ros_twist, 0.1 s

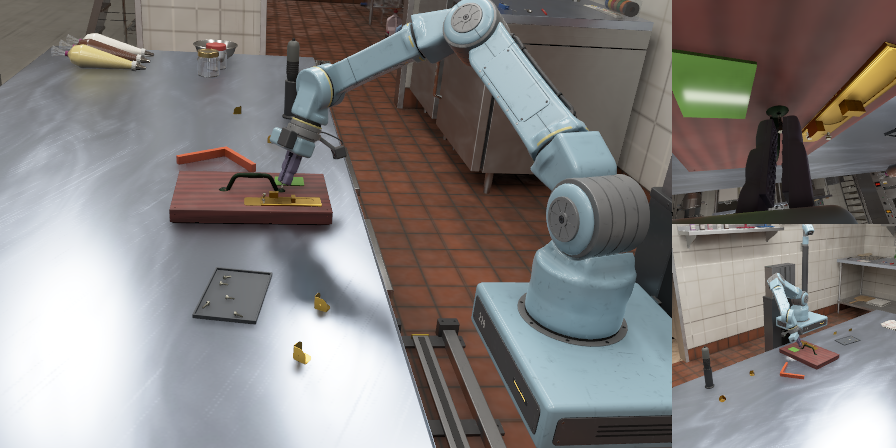R 491 -433 58, 33 24 -91, -49 87 5, 6. Base. Camera 570 882 586, -13 -89 -43, -99 11 7

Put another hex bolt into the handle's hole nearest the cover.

twist: {linear: {x: -0.001, y: -0.001, z: -0.019}, angular: {x: 0.00, y: 0.00, z: 0.00}}
gripper: {position: 0.000}
cmd_vel: {linear: {x: 0.000, y: 0.000}, angular: {z: 0.00}}
